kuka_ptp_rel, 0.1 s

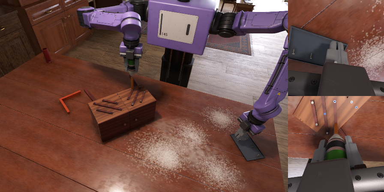R joints 90 44 102 116 -41 -125 101, 428 -123 292, 0 0 -100, 26 -97 0, 37. L joints 136 53 -3 100 -37 -42 -34, 426 437 69, 0 -13 -99, -71 -70 10, 2. Torso joints 777. Base. Camera 1066 182 785, -68 -25 -69, -38 93 3

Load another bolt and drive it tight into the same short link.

R: PTP_REL {A1 0.81, A2 -0.24, A3 -0.14, A4 -0.40, A5 0.82, A6 -0.25, A7 0.13}
R: GRIP(27.0)
L: PTP_REL {A1 0.61, A2 -0.07, A3 0.49, A4 0.55, A5 4.06, A6 -1.30, A7 3.45}
L: GRIP(0.0)
